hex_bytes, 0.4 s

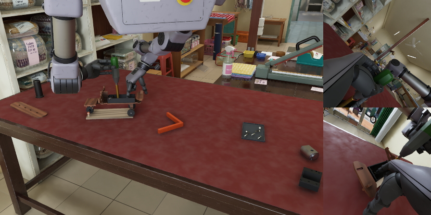R -136 543 1301, 1 100 1, -84 2 -54, 69, tips 15 -12 123, 25 101 126, 5 44 74, -11 40 66, -27 38 59. L -230 371 1257, 100 0 5, 5 5 -100, 25, tips 13 -25 125, 22 -64 125, 5 -65 125, -12 -66 122, -31 -59 109. Base. Camera 1391, 0 43 90, 100 1 0

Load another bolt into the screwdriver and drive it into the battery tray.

8008008008008008006F480080080080080080080080080080080080080080080086B7F7807800800800E5881B7FE7FA8008008008008008008008008007FD7FE7FD800800800
